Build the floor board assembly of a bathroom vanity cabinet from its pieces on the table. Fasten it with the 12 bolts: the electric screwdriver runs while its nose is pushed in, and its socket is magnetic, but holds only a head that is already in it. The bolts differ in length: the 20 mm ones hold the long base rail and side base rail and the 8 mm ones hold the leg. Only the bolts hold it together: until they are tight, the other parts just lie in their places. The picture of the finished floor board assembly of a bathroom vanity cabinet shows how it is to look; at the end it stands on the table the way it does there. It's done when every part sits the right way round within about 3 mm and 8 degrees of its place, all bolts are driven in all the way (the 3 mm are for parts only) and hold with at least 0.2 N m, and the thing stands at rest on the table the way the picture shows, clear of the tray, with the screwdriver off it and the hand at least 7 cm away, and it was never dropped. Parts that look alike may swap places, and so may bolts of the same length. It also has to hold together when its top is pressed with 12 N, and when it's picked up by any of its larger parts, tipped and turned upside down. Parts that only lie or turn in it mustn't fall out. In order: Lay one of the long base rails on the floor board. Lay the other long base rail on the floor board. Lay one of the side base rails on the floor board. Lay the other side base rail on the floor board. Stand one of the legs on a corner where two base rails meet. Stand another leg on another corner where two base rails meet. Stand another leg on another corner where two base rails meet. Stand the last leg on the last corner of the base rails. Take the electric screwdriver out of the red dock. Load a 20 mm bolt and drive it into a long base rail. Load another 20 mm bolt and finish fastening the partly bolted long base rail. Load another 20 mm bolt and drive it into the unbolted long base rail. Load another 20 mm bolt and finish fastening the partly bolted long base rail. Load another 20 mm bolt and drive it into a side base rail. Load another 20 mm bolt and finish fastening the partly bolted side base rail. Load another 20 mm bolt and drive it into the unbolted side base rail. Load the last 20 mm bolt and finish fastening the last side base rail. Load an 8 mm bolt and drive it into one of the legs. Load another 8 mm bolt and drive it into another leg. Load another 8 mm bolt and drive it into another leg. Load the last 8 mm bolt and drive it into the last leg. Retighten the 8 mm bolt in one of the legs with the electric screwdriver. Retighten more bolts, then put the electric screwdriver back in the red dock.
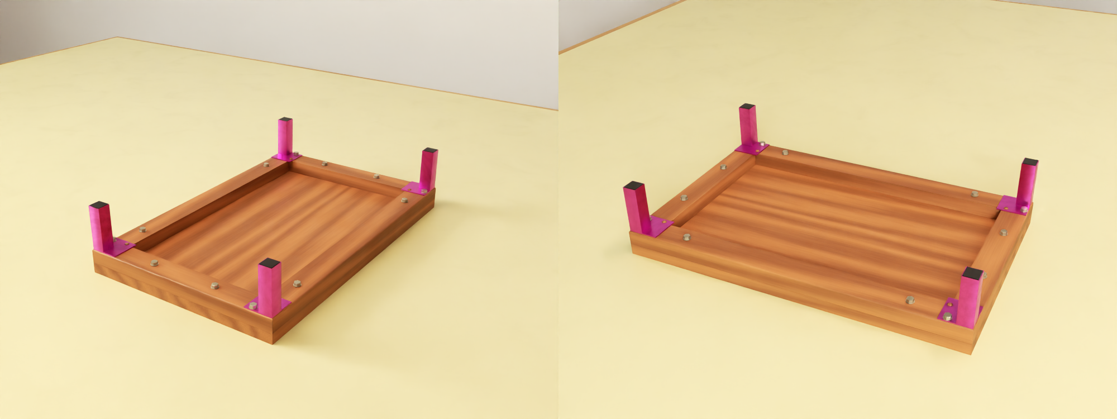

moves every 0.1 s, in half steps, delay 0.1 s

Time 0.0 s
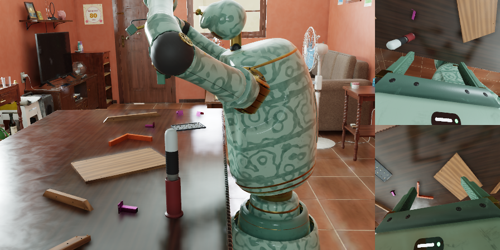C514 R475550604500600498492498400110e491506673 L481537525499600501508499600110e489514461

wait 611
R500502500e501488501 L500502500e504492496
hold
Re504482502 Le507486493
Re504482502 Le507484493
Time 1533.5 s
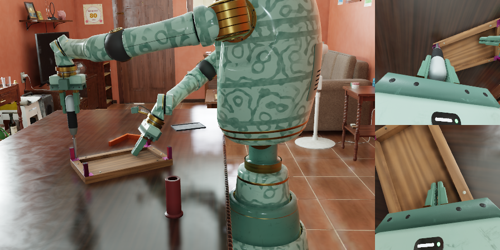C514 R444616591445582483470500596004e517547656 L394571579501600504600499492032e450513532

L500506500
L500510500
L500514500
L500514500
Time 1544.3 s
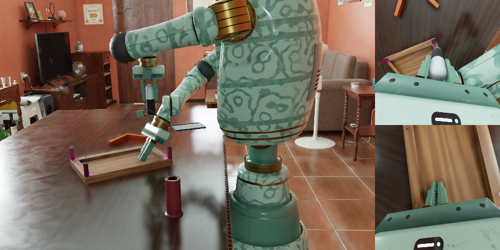C514 R453616575451582471449500586004e514547651 L461568609501600504600499492032e452515537

hold
hold
hold
hold
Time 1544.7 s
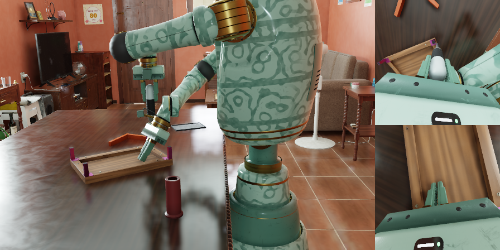C514 R453616575451582471449500586004e514547651 L461568609501600504600499492032e452515537

hold
hold
hold
hold
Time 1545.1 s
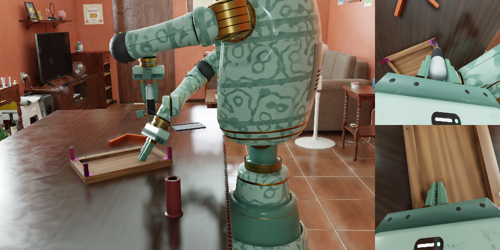C514 R453616575451582471449500586004e514547651 L461568609501600504600499492032e452515537

hold
hold
hold
hold
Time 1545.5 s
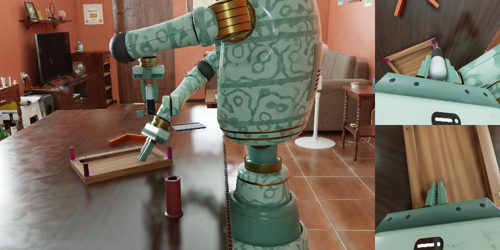C514 R453616575451582471449500586004e514547651 L461568609501600504600499492032e452515537

hold
hold
hold
hold
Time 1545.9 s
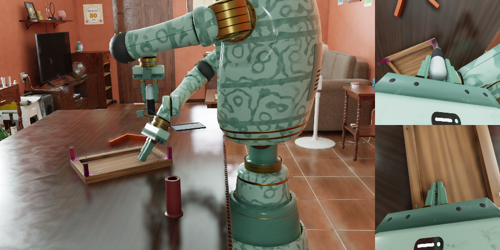C514 R453616575451582471449500586004e514547651 L461568609501600504600499492032e452515537

hold
hold
hold
hold
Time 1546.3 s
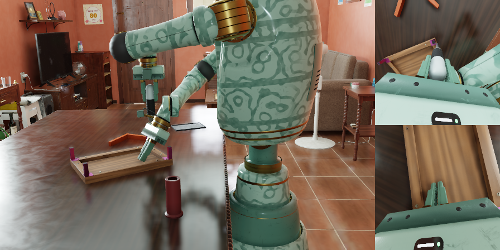C514 R453616575451582471449500586004e514547651 L461568609501600504600499492032e452515537

hold
hold
hold
hold
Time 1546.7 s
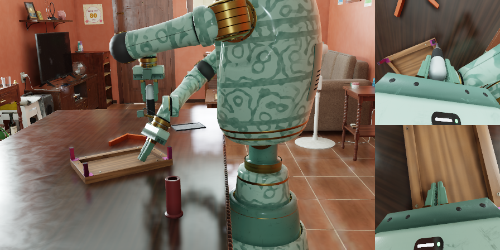C514 R453616575451582471449500586004e514547651 L461568609501600504600499492032e452515537

hold
hold
hold
hold
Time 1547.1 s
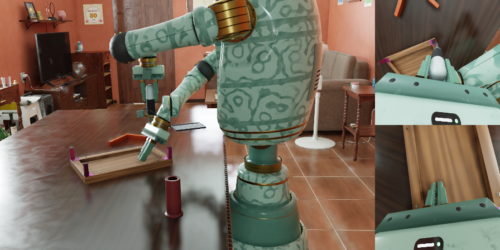C514 R453616575451582471449500586004e514547651 L461568609501600504600499492032e452515537

hold
hold
hold
hold
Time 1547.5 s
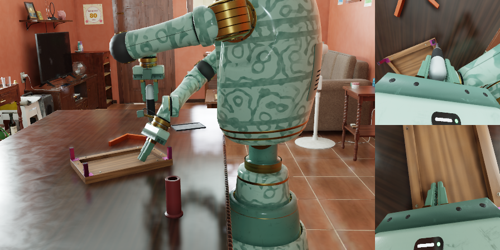C514 R453616575451582471449500586004e514547651 L461568609501600504600499492032e452515537

hold
hold
hold
hold
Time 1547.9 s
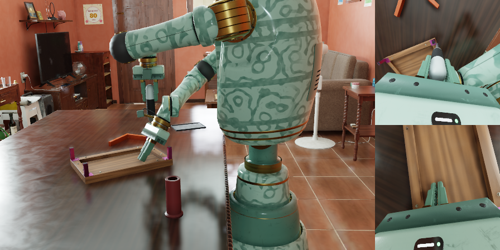C514 R453616575451582471449500586004e514547651 L461568609501600504600499492032e452515537

hold
hold
hold
hold
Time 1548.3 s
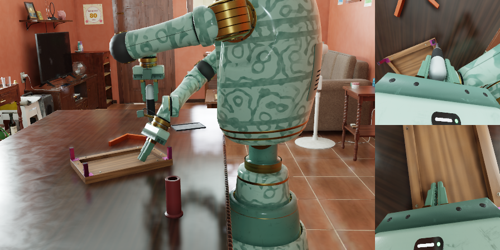C514 R453616575451582471449500586004e514547651 L461568609501600504600499492032e452515537

hold
hold
hold
hold
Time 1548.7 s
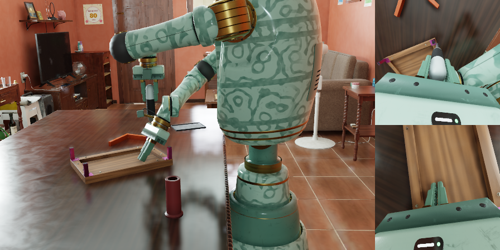C514 R453616575451582471449500586004e514547651 L461568609501600504600499492032e452515537

hold
hold
hold
hold
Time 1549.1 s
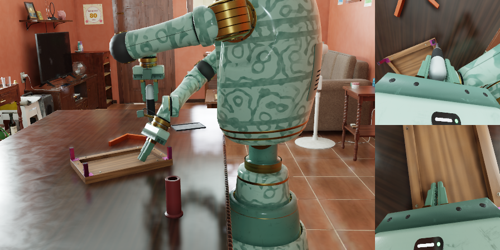C514 R453616575451582471449500586004e514547651 L461568609501600504600499492032e452515537

hold
hold
hold
hold
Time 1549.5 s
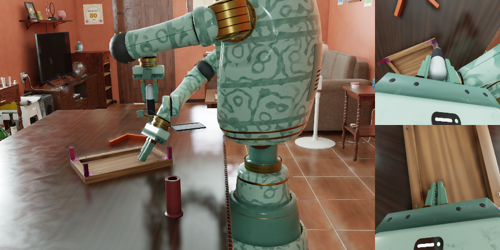C514 R453616575451582471449500586004e514547651 L461568609501600504600499492032e452515537

hold
hold
hold
hold
